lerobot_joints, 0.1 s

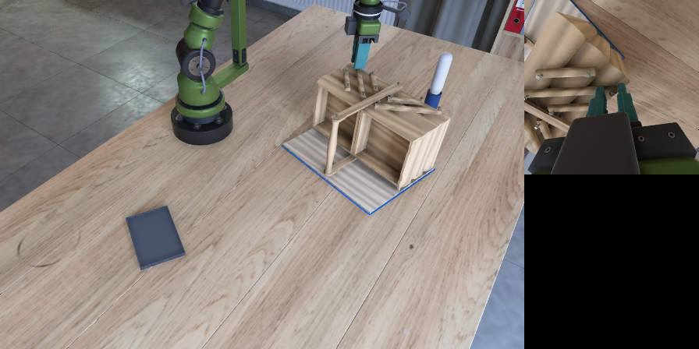R joints -53 18 -17 95 -17 80 153, 323 262 952, 0 0 -100, -63 78 0, 20. Camera 708 -728 1533, -41 59 -69, 82 57 1
{"j1.pos": -52.9, "j2.pos": 17.9, "j3.pos": -17.1, "j4.pos": 95.3, "j5.pos": -17.0, "j6.pos": 79.8, "j7.pos": 152.7, "grip.pos": 21}

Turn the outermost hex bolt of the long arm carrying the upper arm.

{"j1.pos": -50.8, "j2.pos": 17.9, "j3.pos": -14.5, "j4.pos": 94.8, "j5.pos": -18.1, "j6.pos": 80.2, "j7.pos": 138.3, "grip.pos": 21}
